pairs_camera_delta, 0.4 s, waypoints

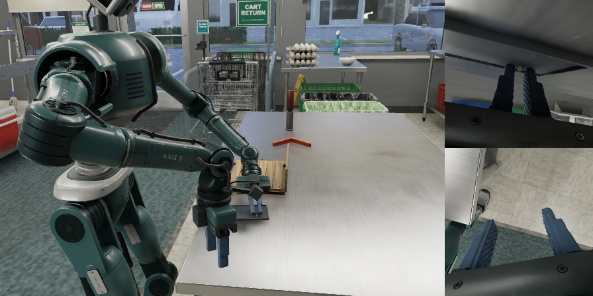R -11 220 857, 3 95 32, 38 29 -88, 56. L 110 203 1322, 7 82 -57, 100 -4 6, 12. Base. Camera 631, -2 -95 -32

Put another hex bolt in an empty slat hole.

R: position x=+0 y=+0 z=+0 rotation rx=-0.1 ry=+0.1 rz=+0.0 | L: position x=-1 y=-1 z=+2 rotation rx=+0.1 ry=+0.0 rz=+0.1 | base forward=+0 left=+0 turn_left=+0.0
